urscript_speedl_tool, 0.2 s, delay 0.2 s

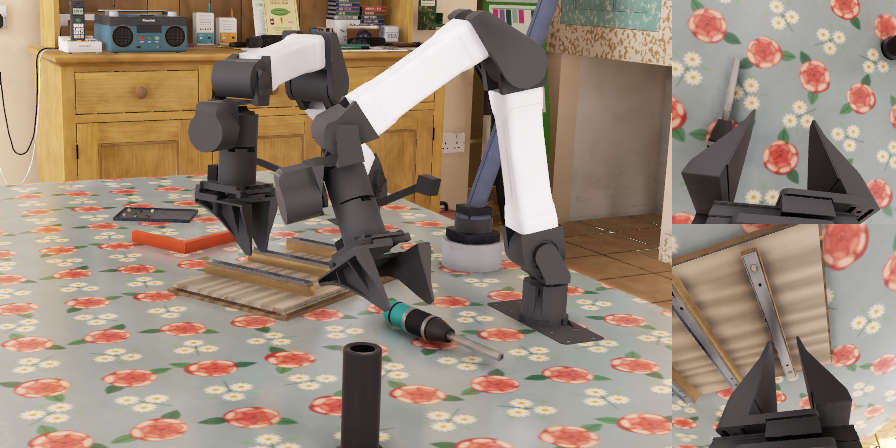R -110 398 1587, -3 100 -5, -63 -6 -78, 30. L 96 389 1307, 31 83 -46, -82 -2 -57, 66. Camera 473, 0 22 98, 100 -2 0

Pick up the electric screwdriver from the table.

speedl(in_tool([-0.229, 0.025, -0.013, -0.01, -0.14, 0.32]), a=5) # right
rq_move(160) # right
speedl(in_tool([-0.047, -0.021, -0.018, -0.01, -0.01, 0.03]), a=5) # left
rq_move(31) # left
